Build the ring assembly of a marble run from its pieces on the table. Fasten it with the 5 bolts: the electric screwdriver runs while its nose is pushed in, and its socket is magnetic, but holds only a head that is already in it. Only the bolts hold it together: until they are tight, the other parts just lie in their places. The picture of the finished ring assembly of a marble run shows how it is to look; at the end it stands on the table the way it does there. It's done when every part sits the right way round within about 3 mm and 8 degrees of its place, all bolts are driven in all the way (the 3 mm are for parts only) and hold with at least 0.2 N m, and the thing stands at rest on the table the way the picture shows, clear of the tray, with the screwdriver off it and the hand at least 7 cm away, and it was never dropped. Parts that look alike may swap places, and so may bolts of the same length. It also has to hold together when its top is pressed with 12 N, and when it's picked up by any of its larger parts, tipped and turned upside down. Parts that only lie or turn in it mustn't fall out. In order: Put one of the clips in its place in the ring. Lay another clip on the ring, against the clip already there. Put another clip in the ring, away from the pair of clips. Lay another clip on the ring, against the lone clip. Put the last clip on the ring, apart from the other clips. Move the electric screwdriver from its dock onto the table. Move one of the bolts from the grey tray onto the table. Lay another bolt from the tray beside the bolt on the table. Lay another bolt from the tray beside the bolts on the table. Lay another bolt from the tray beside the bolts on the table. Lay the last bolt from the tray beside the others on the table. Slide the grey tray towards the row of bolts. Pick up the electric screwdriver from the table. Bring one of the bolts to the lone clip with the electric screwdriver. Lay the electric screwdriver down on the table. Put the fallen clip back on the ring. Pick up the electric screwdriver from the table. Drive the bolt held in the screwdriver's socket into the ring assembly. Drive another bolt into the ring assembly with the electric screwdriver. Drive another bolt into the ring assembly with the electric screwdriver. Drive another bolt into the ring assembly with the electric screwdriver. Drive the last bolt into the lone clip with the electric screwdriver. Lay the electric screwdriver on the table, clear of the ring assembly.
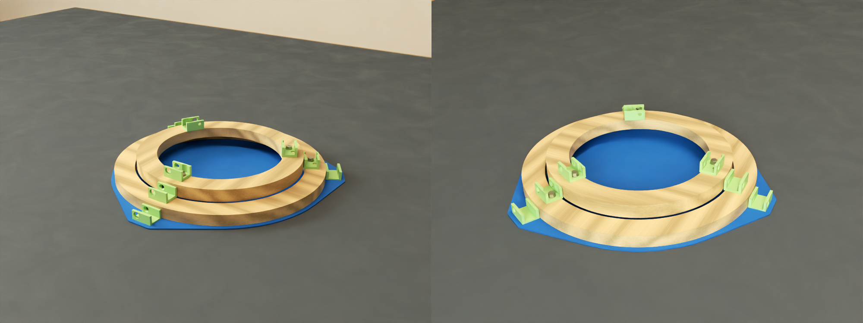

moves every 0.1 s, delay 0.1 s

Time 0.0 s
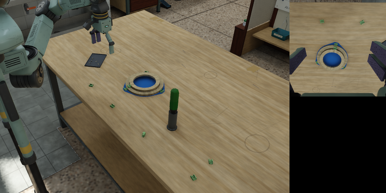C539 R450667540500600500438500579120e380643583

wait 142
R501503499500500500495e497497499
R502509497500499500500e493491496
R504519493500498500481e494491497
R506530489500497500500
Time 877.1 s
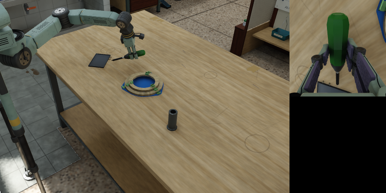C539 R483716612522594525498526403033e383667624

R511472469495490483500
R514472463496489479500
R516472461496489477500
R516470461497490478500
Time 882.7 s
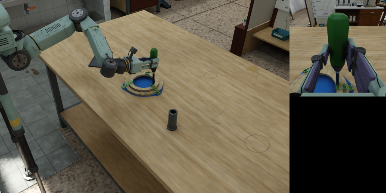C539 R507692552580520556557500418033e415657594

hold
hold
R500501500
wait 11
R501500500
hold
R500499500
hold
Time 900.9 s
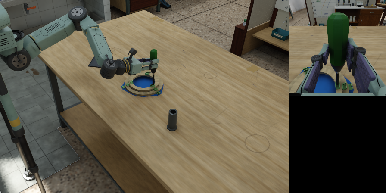C539 R507694552580520556558499418033e415655593

R500503500
R500504500
R500504500
R500504500
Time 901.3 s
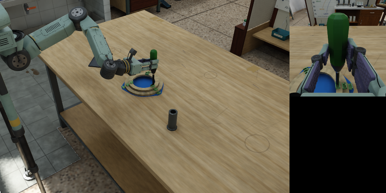C539 R507694552580519556558499418033e415655593

hold
R501503500
hold
R501503501
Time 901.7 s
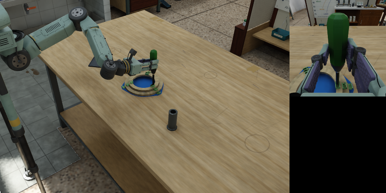C539 R507694552580520556558499418033e415656593

hold
hold
hold
R501503500
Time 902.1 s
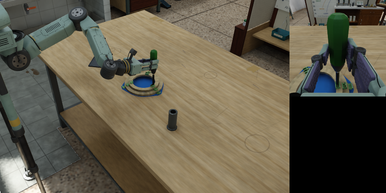C539 R507694552580520556558499418033e415656593

hold
hold
hold
hold
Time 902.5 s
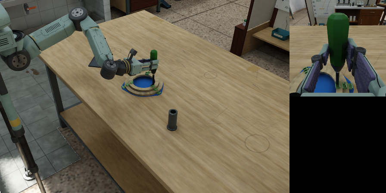C539 R507694552580520556558499418033e415656593

hold
hold
hold
hold
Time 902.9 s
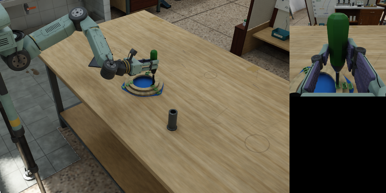C539 R507694552580520556558499418033e415656593

hold
hold
R500503500
hold
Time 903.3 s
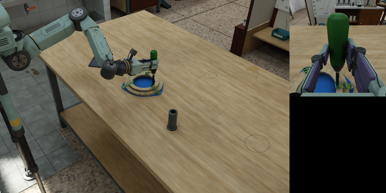C539 R507694552580520556558499418033e415656593

R500504500
R499504501
hold
hold
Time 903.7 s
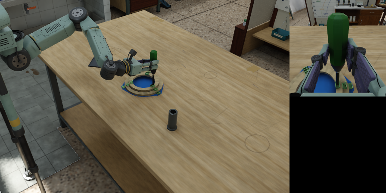C539 R506695552580519556557499418033e415656593

R500504500
hold
hold
R500504500
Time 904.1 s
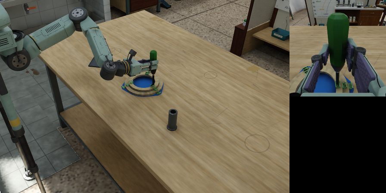C539 R506695552580519556558499418033e415656593

hold
R500505500
hold
hold
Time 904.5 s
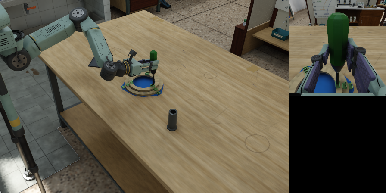C539 R506695552580519557558499418033e415656593

hold
R501505500
hold
hold
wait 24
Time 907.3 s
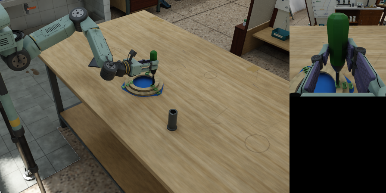C539 R507695552580519556558499418033e415656593

hold
hold
hold
hold
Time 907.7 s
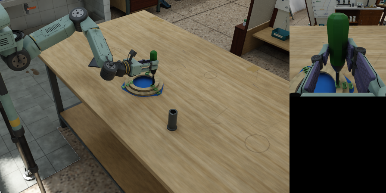C539 R507695552580519556558499418033e415656593

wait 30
R500504501
R500501501
R501498501
R504498504498500504500
R508499507495500507500
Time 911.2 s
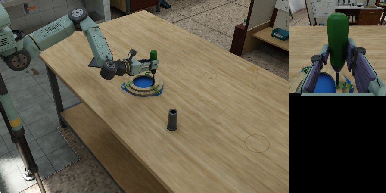C539 R507694553580521556558499418033e414656593

R511500511492500509500
R513501514490500511500
R514502515489500512500
R514503515489500512500
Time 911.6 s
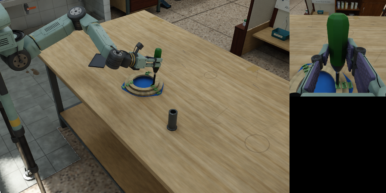C539 R513695558575541552558496419033e412656597

R513504513490500511500
R510505511491501509500
R506503507495501506500
R504501504497500503500
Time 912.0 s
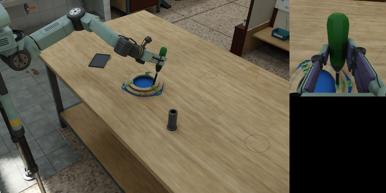C539 R517696563569556545559493419033e411658599

R502497501
R501493500
R501489500
R500488501500500500500e498491499
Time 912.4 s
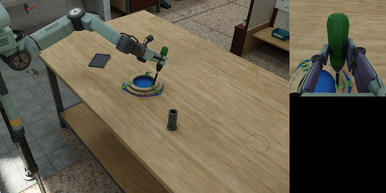C539 R518694563568558545559493420033e411658599

R500492501
R500496500
hold
hold
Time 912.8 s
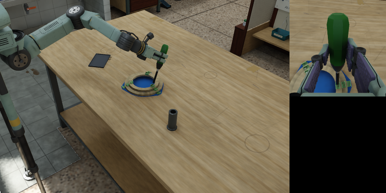C539 R518693563568558545559493420033e411656598

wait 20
R500499500
R503498501500500502500
R506497501498500506500
R507497498496499512500
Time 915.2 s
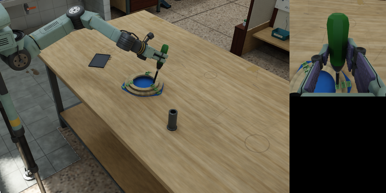C539 R519692563567559545559494420033e412656597

R505499494493499516500
R501506487490499519500
R495513482487499521500
R489520476485499521500
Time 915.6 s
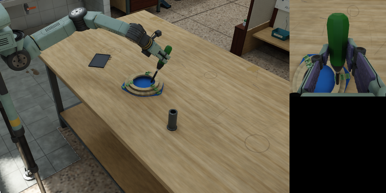C539 R520694560549579538561500421033e418657589

R486523473484499520500
R486527472484499520500
R488529473484499520500
R488529475484499519500
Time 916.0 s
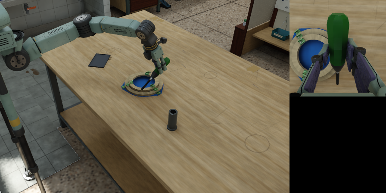C539 R515705549522596518562500422033e424664581

R487527478486499517500
R489521484489499514500
R493514490493499509500
R497506496496499504500
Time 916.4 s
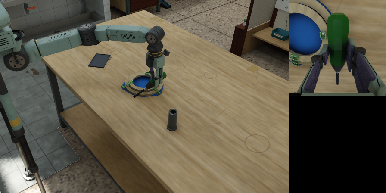C539 R510715541500600500563500423033e428670574

hold
hold
R500498500
hold
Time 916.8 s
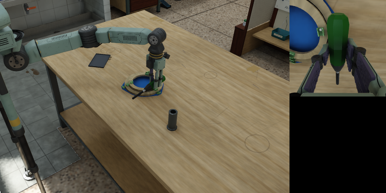C539 R510716541498600498564500423033e428670574

hold
hold
R500498500500500501500
hold
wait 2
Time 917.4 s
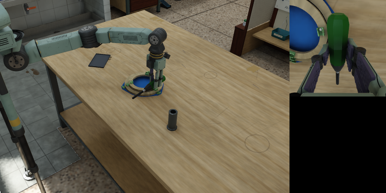C539 R510716541497600498564500423033e428670573

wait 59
R499498502500501500500
R499496505500502499500
R497495514500504499500
R494495524499507498500
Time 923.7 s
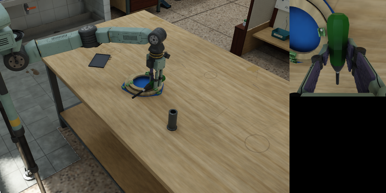C539 R510716542498600498562500422033e427670576

R490496536499510498500
R488496544499513497500
R486495548499515497500
R486494550498516497500
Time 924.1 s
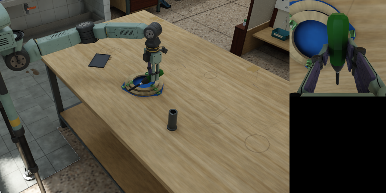C539 R506714557502600497549497413033e420670591

R484495551498516497500
R483499551498515497500
R482503550498515497500
R483507548498515497500e474513529
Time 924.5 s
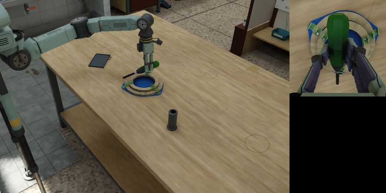C539 R499714578506600494529493404033e408672606

R484508548498515497500
R485507549498515497500
R485504550497515497500
R485502548497515498500
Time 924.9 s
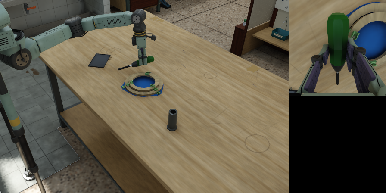C539 R493717598509599489506489401033e398677616

R484502546498515498500
R484502545498514498500
R486504538498512498500
R489505527498509498500
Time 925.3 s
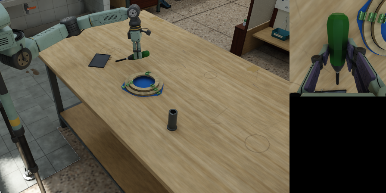C539 R486718617509598483486485402033e392678620

R492506515499505499500
R495504507500502500500
R497502503
R499500501
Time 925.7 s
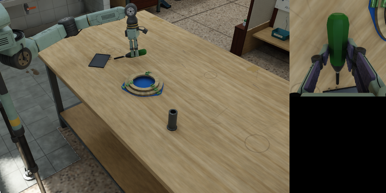C539 R483721623509598481479484404033e390680621

hold
hold
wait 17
R498500500
R495500501
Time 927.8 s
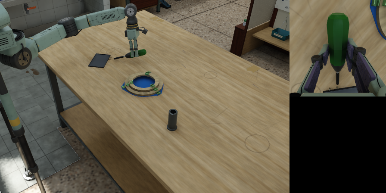C539 R483721623509598482479484404033e390680622

R492501502
R490501503
R491502503
R493502502
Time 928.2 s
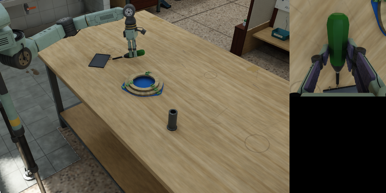C539 R480722624509598482479484404033e386681624

R495501501
R496501501
hold
hold
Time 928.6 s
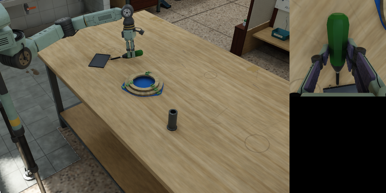C539 R478723624509598482479484404033e385681624

hold
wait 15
R499499500
hold
R498499501
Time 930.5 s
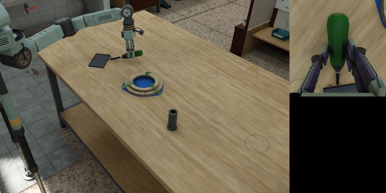C539 R478723624508598482479484404033e384681624

R498499501
R497498501
hold
R498499500
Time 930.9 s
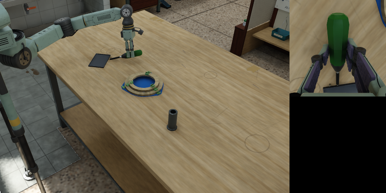C539 R477723624509598482479484404033e383682625

R497499500
hold
hold
hold
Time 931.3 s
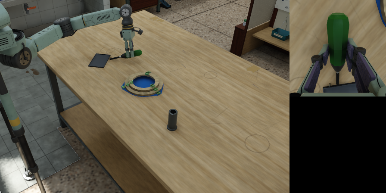C539 R477723624509598482479484404033e383682625

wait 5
R500499500
R502498500
R505498500
R509496499
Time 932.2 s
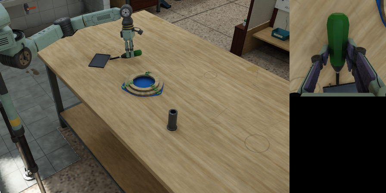C539 R477723624509598482479484404033e384681625

R512496497
R512495497
R510496498
R507497499
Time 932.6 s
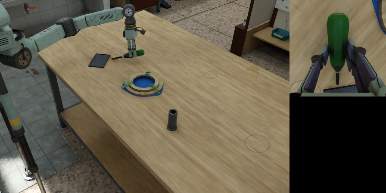C539 R482722623509598481479484404033e389680622

hold
hold
hold
hold
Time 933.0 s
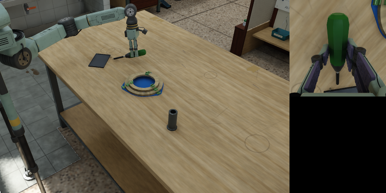C539 R483722623509598482479484404033e390680622

hold
hold
hold
hold
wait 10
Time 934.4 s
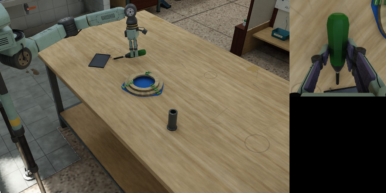C539 R483722623509598482479484404033e390680622

hold
hold
hold
hold
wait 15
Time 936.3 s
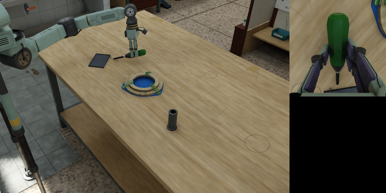C539 R483722623509598482479484404033e390680622

hold
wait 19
R500497500
R499494499
R501488495500499497500
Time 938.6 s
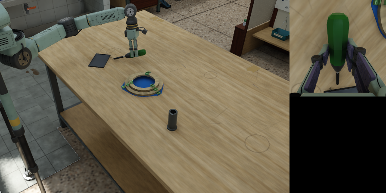C539 R483721623509598482479484404033e390679622

R503482489500496494500
R507476479499493489500
R511474469499490485500e482506510
R513473461500488482500
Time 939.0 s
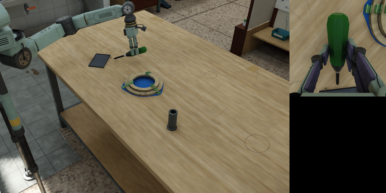C539 R485714617521596483484486402033e384680625

R513473458501486480500
R512473460501486480500
R514472461502486480500
R515472460503487481500
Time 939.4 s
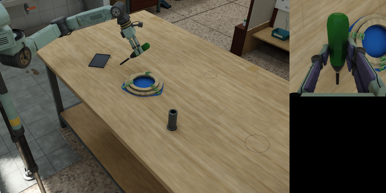C539 R491703601550586491501490401033e377681628

R514473459504487481500
R513476457505486481500
R514480458506486482500
R515484456507485482500
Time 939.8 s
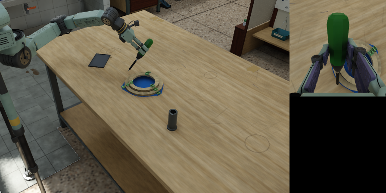C539 R497693584571570509518494402033e382677625

R515488457508485482500
R514490456509485481500
R513492457509485481500
R512494459509485482500e547491460
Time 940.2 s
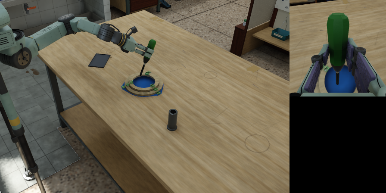C539 R503688567582547532537498407033e399674615

R511497462509486484500e544479455
R509499470509489488500e535474457
R506498479507492491500e524477466
R503500488504495495500
